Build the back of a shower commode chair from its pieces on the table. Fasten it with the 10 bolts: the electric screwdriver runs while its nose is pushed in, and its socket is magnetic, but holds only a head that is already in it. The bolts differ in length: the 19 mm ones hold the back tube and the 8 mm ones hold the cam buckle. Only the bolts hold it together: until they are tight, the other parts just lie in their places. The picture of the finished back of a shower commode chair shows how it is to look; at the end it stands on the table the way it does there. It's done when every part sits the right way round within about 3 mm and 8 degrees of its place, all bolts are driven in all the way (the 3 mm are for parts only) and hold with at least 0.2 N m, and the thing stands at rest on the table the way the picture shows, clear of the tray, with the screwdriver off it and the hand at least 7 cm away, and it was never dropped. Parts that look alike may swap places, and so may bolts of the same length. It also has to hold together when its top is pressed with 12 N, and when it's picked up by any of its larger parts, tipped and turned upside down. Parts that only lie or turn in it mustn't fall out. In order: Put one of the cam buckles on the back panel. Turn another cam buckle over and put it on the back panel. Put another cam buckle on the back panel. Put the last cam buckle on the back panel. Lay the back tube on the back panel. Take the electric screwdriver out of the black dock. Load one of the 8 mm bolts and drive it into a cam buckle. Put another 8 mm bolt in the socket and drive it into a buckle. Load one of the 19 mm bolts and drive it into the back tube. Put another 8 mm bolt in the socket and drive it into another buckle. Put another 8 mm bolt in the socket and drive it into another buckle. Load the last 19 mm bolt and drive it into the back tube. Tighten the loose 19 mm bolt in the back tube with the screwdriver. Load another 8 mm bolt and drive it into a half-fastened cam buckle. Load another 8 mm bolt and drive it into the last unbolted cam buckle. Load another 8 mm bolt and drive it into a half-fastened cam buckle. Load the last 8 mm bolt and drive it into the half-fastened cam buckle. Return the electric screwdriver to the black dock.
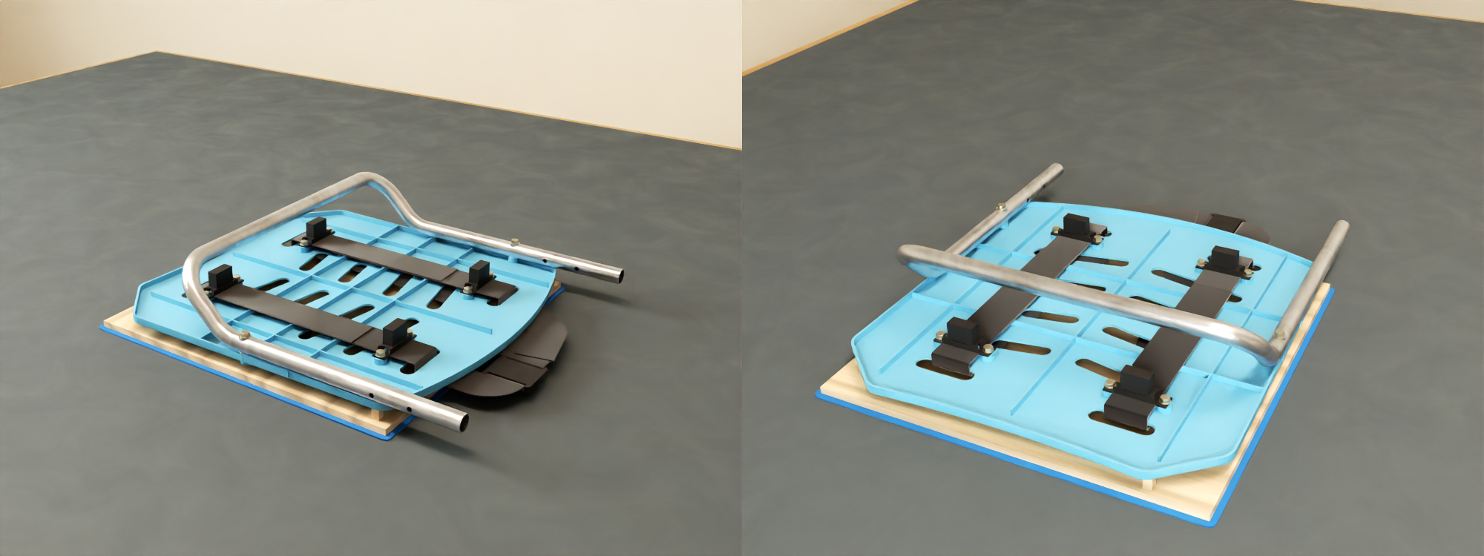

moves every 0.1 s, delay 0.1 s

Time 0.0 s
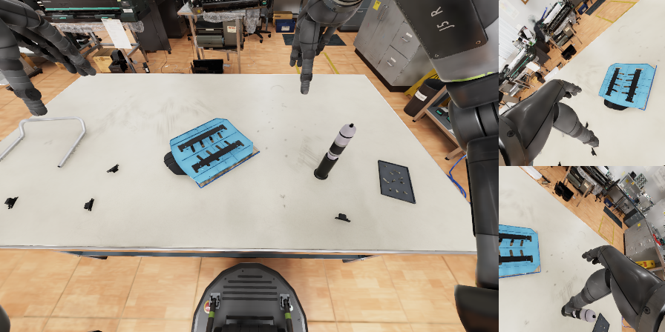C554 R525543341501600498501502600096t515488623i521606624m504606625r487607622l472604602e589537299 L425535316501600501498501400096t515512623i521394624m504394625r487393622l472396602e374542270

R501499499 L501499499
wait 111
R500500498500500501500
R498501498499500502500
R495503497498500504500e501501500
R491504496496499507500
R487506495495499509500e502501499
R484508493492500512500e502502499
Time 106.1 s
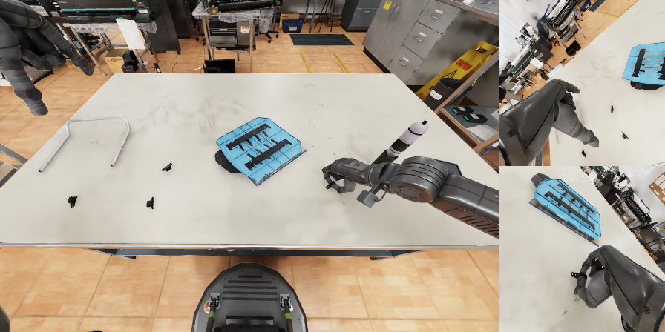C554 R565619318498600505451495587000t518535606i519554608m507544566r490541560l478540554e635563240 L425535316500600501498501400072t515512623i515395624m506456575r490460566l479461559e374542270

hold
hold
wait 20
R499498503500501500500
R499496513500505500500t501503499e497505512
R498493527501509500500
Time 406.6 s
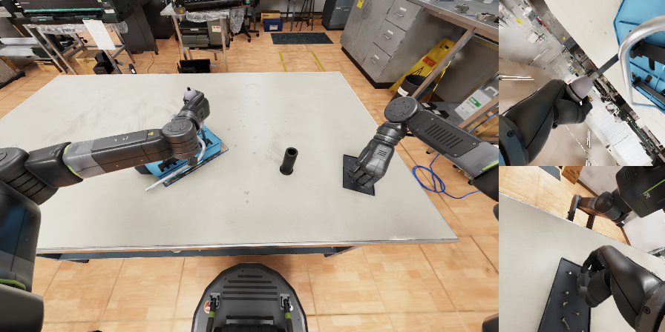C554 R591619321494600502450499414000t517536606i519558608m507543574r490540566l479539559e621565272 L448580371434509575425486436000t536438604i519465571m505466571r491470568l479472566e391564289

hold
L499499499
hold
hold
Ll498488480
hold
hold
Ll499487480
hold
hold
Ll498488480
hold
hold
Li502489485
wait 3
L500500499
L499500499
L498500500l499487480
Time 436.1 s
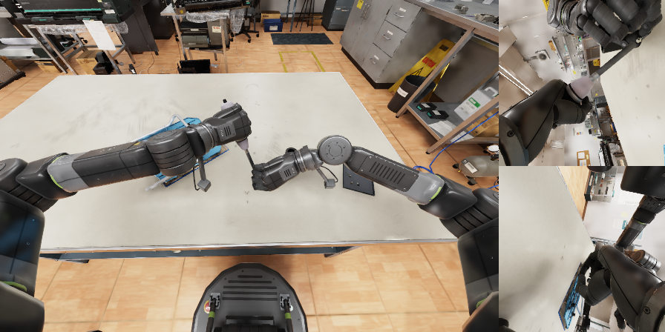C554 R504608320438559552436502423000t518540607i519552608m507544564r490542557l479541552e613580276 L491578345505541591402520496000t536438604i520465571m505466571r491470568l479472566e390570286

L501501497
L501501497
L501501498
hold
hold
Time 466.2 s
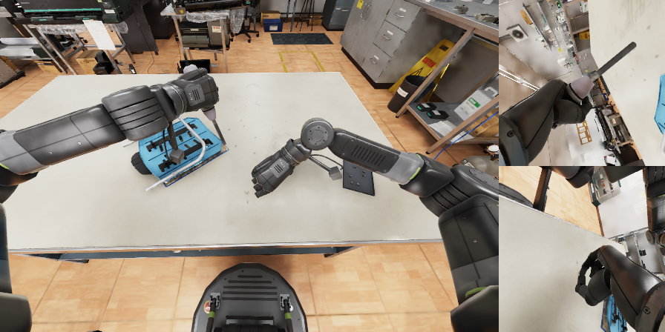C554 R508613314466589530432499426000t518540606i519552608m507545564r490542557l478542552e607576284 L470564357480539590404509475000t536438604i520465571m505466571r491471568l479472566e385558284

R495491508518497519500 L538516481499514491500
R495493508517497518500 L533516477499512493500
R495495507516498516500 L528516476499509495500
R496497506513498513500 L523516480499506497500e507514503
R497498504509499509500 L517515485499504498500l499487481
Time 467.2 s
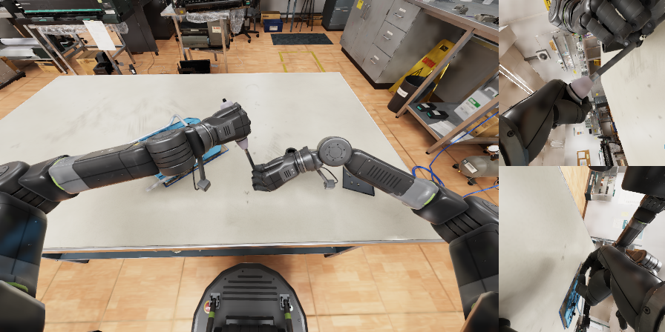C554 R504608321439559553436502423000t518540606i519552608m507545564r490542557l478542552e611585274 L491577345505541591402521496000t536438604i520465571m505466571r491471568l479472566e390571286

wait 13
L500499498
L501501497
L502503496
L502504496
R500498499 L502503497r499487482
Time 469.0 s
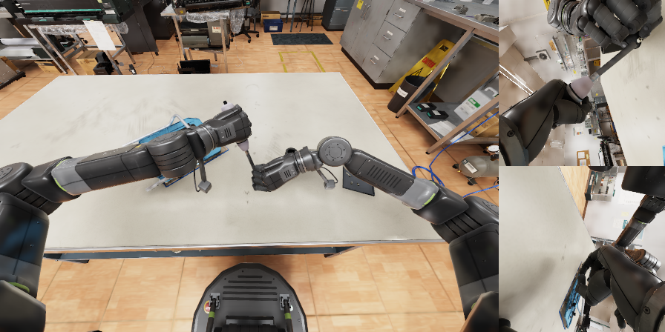C554 R504608321439559553436502423000t518540606i519552608m507545564r490542557l478542552e611585274 L491578345505541591402521496000t536438604i520465571m505466571r491471568l479472566e390572286

L501502498
Rt500502499 L501501498
L500501498
Li501489484
hold
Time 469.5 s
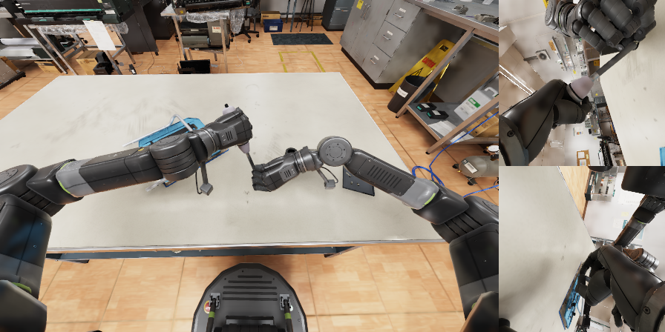C554 R504608320439559553436502423000t518540606i519552608m507545564r490542557l478542552e611585274 L492580344505541591402521496000t536438604i520465571m505466571r491471568l479472566e391573286

Ri501496497 L500499499
hold
Ri500496497
hold
Ll498488482
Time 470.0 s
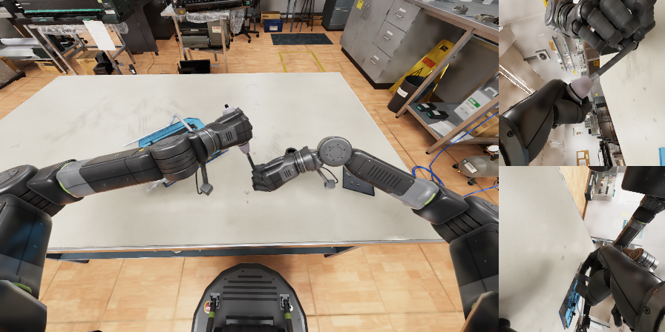C554 R504608320439559553436502423000t518539606i519552607m507545564r490542557l478542552e611585274 L492580344505541591402521496000t535438604i519465571m505466571r491471568l479472566e391573286

hold
hold
hold
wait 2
Rt500506497i502493495m500499501r500500501l500499501
Rt501513493i503487491m500499502 Ll499488481
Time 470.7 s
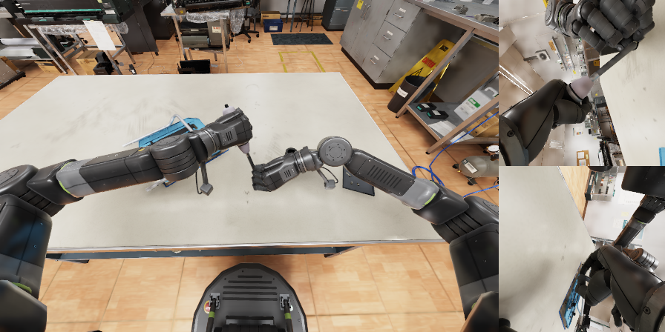C554 R504608320439559553436502423000t518539606i519552607m507545564r490542557l478542552e611585274 L492580344505541591402521496000t535438604i519465571m505466571r491471568l479472566e391573286

Rt503520487i504481485m500500501 L501500499499501500500
Rm500501499r500501499l500501499 L501504501497501499500
Rt503521486i504480483m500501498r500501498 L501508503495501498500i502490484
Rl500501498 L502511503494502498500
Rm500500499 L502511502495502498500
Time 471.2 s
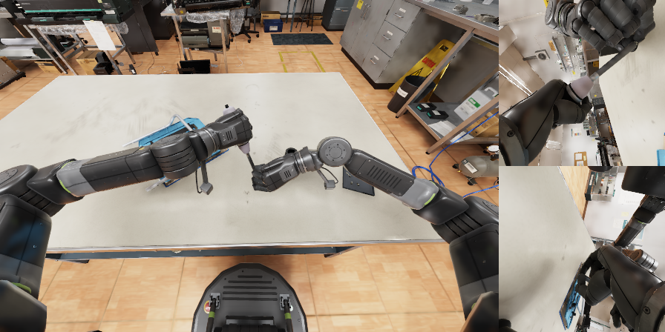C554 R504609320439559552436502423000t518540606i519552608m507545564r490543557l478542552e611585274 L492582345507545589403523497000t536438604i520465571m505466571r491471568l479472566e391573286

L503509499497501499500
Rt502520486 L502507497
Rr500500499 L503505496
Rm500500499
hold
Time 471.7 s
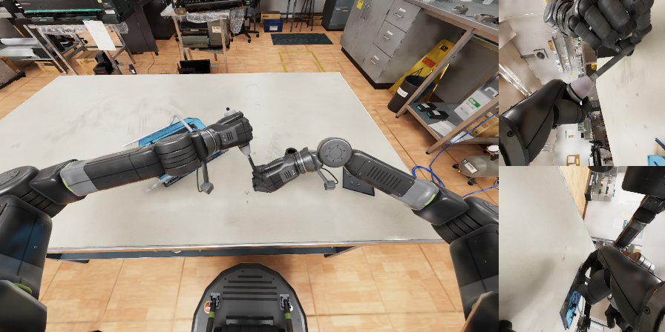C554 R504609320439559552436502423000t520541606i519553608m507545563r490543556l478542551e612585274 L493585346509548587403524497000t536438604i520465571m505466571r491471568l479472566e391574285

hold
Lr498487482l499487481
Rt501519487
Rt501519486
hold
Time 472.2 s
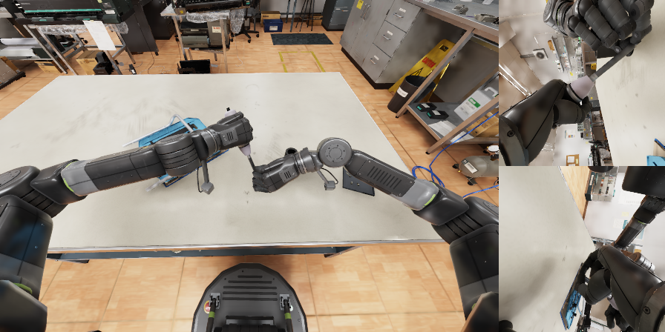C554 R504609320439559552436502423000t520541606i519552608m507545562r490543556l478542551e612585274 L493585346509549587403524497000t536438604i520465571m505466571r491471568l479472566e391574286

R499496501t500515490i503484487 L501501497
Rt500505497i501494496 L499497499
Rt500499500i500501500 L498493500
Rt500498500 L497490499
Rt500498500i500502500 L497489498502499501500
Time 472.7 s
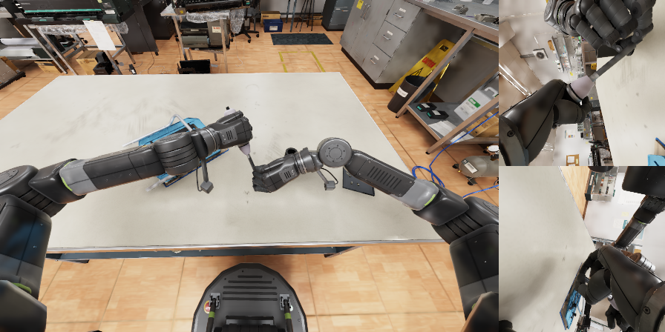C554 R504609320439559553436502423000t520541606i519553608m507545562r490543556l478542551e611585274 L493584346509548587403524497000t536438604i520465571m505466571r491471568l479472566e390573286

Rt500497500i500503500 L497487498503498501500
Rt500496500i499504500 L496485498503496502500
Rt500498500i499504500m500500501r500500501 L493485497501491505500
Rt499498500m500499505r500497503l500499501 L490485496498485508500e512486515
Rm500498507r500498506l501498505 L489483495497481509500r499487483
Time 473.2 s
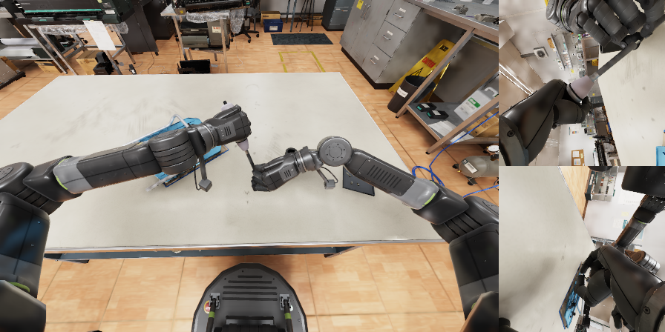C554 R504608321439559553436502423000t519537606i519557608m507545563r490543556l478542551e611585274 L490579346503545589403521493000t536438604i520465571m505466571r491471568l479472566e391571287

Rt499499500m500498508r500499504l501499504 L489481493497480509500
Rt499500500m499500506r500500503l501499505 L489482493497479508500
Rt499500500m499500502r500500502l500499504 L489483493497480508500
Rm500500502r500500502l500498503 L493489495498486505500
Rm500501502r500500502l500500502 L497493497l498488481
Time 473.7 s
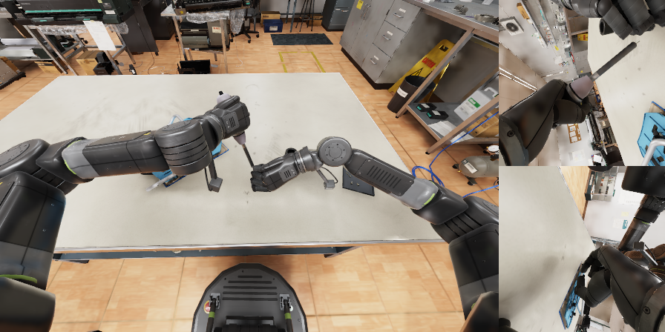C554 R504608321439559553436502423000t518536606i518559608m506543572r490540563l478539558e611585274 L484572343467546582409506460000t536438604i520465571m505466571r491471568l479472566e403564297

Rm500501502r500500502
Rr500500502
Rr500500502
hold
hold
Ll499488481
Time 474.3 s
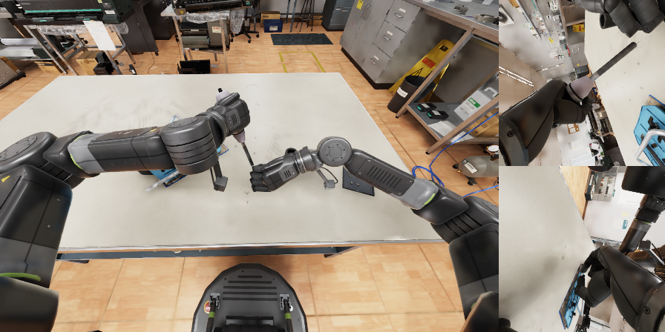C554 R504608321439559553436502423000t518536606i518559608m506544574r490540566l478539559e611585274 L483571343464546581410505457000t536438604i520465571m505466571r491471568l479472566e404563298

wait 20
Lr498487483
hold
hold
hold
hold
Ll499488480
hold
hold
hold
hold
hold
hold
hold
hold
hold
hold
Lr499487483
Ll499487481
hold
hold
hold
hold
hold
hold
hold
hold
hold
hold
hold
Li501489484
hold
hold
hold
hold
Ll498488481
hold
hold
hold
hold
hold
Lr498487483
hold
hold
Ll499487481
Li502490484
Lm500489485
hold
hold
hold
hold
hold
L498498501
L493495509500499501500r499487483
R500498499 L486492520501498502500
R502494501499501501500 L478489532502497503500e487490495
R506489504498504501500 L472488540502496504500
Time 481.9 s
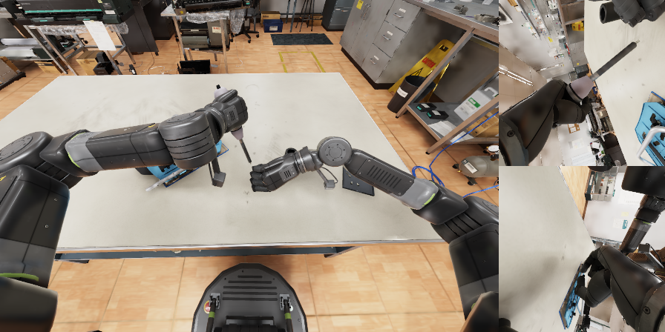C554 R504608321439559553436502423000t518536606i518559608m506544574r490540566l478539559e611585274 L480570348461544581411503455000t536438604i520465571m506466571r491471568l479472566e401562296

R511481509497507502500e508489498 L469487544503495506500
R515473512496510502500 L468485544504495506500
R518466515495512503500 L464486541505494508500
R520463516494513503500 L460489536506493509500
R522460519494514504500 L456493530507491512500
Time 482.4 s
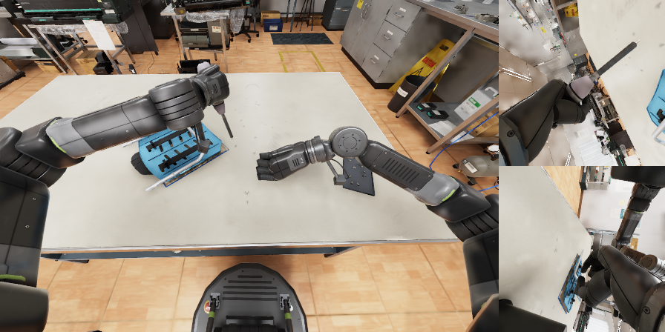C554 R511597326444560557426495433000t518536606i518559608m506544574r490540566l478539559e616578272 L465564368450535579415497448000t536438604i520465571m506466571r491471568l479472566e396557294

R523460519493515504500 L454499524508490514500
R523460520493516504500 L455508516508490515500e488504491
R523461520493515504500e509479497 L459517508508490513500
R523461520494515504500 L473523503505493508500
R524461519493516504500 L486525500503496504500
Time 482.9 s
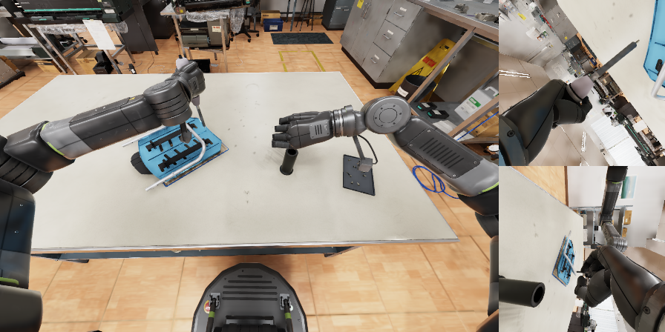C554 R521581334454564562414484452000t518536606i518559608m506544574r490540566l478539559e620571271 L445565377434514574425487435000t536438604i520465571m506466571r491471568l479472566e392559290

R525464519493518504500 L496526499
R526467518492518504500 L500524499
R523474515493516504500 L501519499
R519480511494513503500 L501515498
R511489506497509502500 L500508498
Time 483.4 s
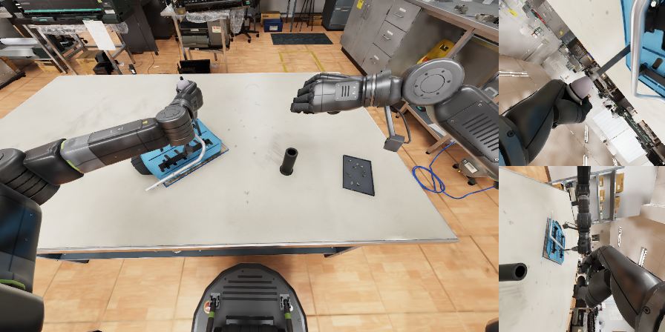C554 R534565344468569564405473482000t518536606i518559608m506544574r490540566l478539559e624562268 L442578377431509572428486432000t536438604i520465571m506466571r491471568l479472566e391566288

R504495502
hold
R500499499 Lr498487483
hold
hold
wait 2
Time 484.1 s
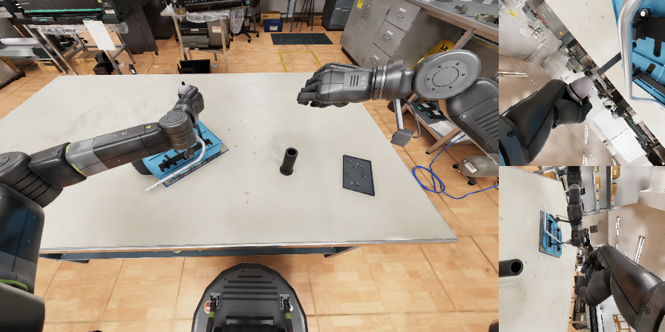C554 R536563345471570565405472487000t518536606i518559608m506544574r490540566l478539559e624561268 L442580377431509572428486432000t536438604i520465571m506466571r491471568l479472566e391567288

hold
hold
Ll498488482
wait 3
Lr499487483
hold
L500499499
L500501499
L500503499l499488481
hold
L499501499
L499499500
